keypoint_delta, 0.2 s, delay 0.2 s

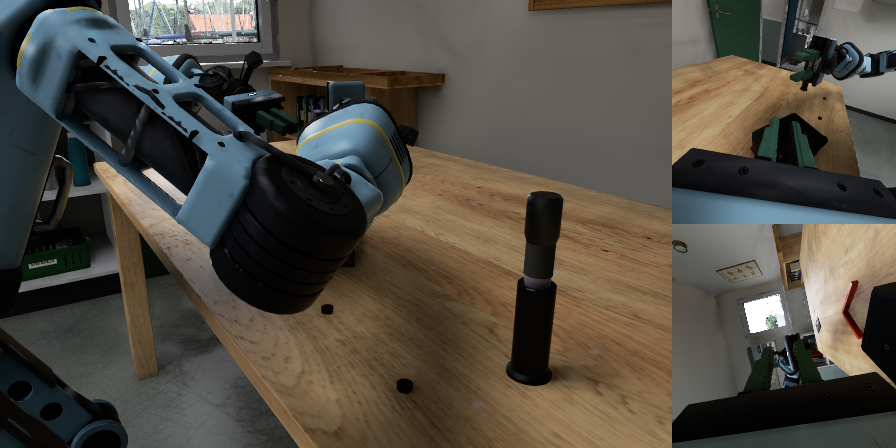R -5 114 919, -18 0 98, 0 100 0, 30. L -93 152 1032, 68 28 -68, -72 5 -69, 16. Base. Camera 356, -1 31 95, 100 2 0

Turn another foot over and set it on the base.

R499500501501501500501501500 L549499449519439505495443484 B500500500
